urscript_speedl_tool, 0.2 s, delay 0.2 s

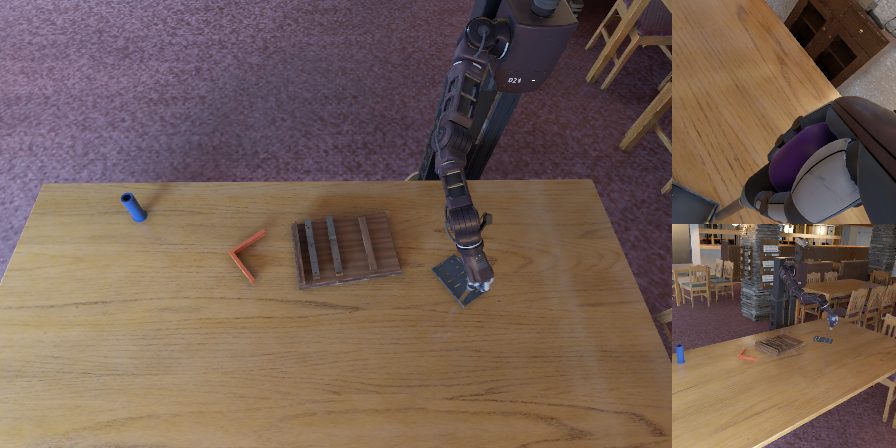R 392 1013 456, 9 100 3, 45 -1 -89, 22, tips 13 21 104, 20 55 105, 5 57 105, -8 36 47, -18 35 43. Base. Camera 1180, 1 85 52, 100 -2 0

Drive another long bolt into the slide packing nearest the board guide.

speedl(in_tool([0.017, -0.050, 0.004, -0.25, -0.12, -0.51]), a=5)
rq_move(231)
set_thumb([0.000, 0.000, 0.000])
set_index([0.000, 0.000, 0.000])
set_middle([0.000, 0.000, 0.000])
set_ring([0.000, 0.000, 0.000])
set_little([0.000, 0.000, 0.000])
set_base([0.000, 0.000, 0.00])
